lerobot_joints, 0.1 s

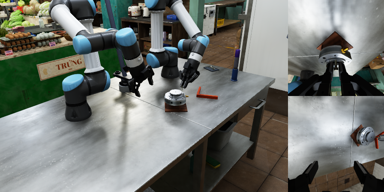R joints -9 -12 119 104 70 -9, 463 -264 231, -1 34 -94, 1 94 34, 85. L joints 6 1 134 139 53 -86, 429 100 128, -1 -60 -80, 100 -5 3, 13. Camera 1184 -959 673, -65 62 -43, 70 71 -4
{"right_j1.pos": -9.0, "right_j2.pos": -11.7, "right_j3.pos": 119.0, "right_j4.pos": 104.0, "right_j5.pos": 70.2, "right_j6.pos": -9.2, "right_grip.pos": 100, "left_j1.pos": 6.2, "left_j2.pos": 1.0, "left_j3.pos": 133.7, "left_j4.pos": 139.2, "left_j5.pos": 53.4, "left_j6.pos": -85.8, "left_grip.pos": 16}

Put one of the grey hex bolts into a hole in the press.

{"right_j1.pos": -9.0, "right_j2.pos": -11.7, "right_j3.pos": 119.0, "right_j4.pos": 104.0, "right_j5.pos": 70.2, "right_j6.pos": -9.2, "right_grip.pos": 100, "left_j1.pos": 6.4, "left_j2.pos": 2.7, "left_j3.pos": 134.9, "left_j4.pos": 142.5, "left_j5.pos": 53.3, "left_j6.pos": -85.5, "left_grip.pos": 0}
